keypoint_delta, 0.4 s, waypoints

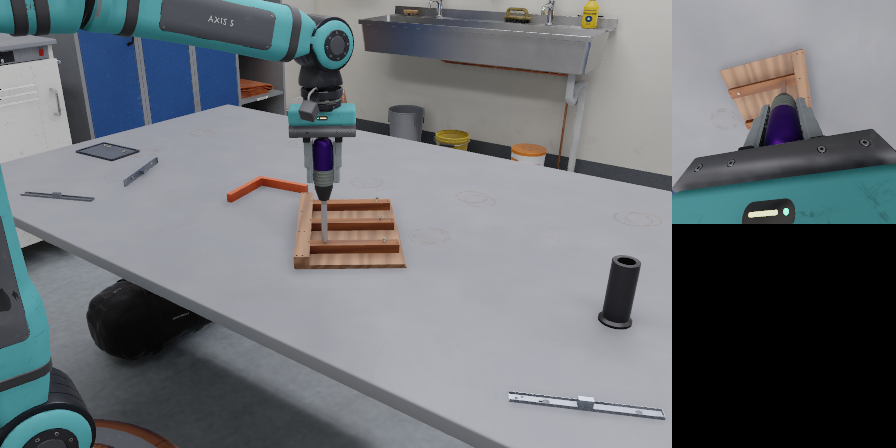R -25 370 1042, 0 100 -1, -100 0 0, 35. Base. Camera 526, 0 41 91, 100 1 0

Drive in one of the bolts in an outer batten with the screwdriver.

R501506500488500499508500501 B500500500
